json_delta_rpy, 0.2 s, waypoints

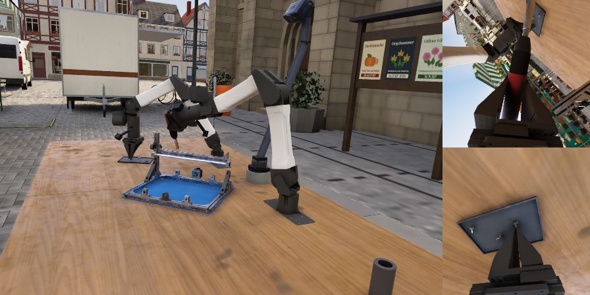R 452 -418 15, 0 0 -100, 87 -50 0, 3. L 319 -181 203, 55 -80 -24, 54 56 -63, 31. Camera 655 1112 408, -39 -90 -21, -92 39 5

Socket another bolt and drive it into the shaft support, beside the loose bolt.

{"right": {"position": {"x": 0.0, "y": -0.1, "z": 0.0}, "rotation": {"roll": 0.2, "pitch": -0.1, "yaw": 0.2}, "grip": 0.00}, "left": {"rotation": {"roll": 0.1, "pitch": 0.0, "yaw": 0.0}, "grip": 0.28}}
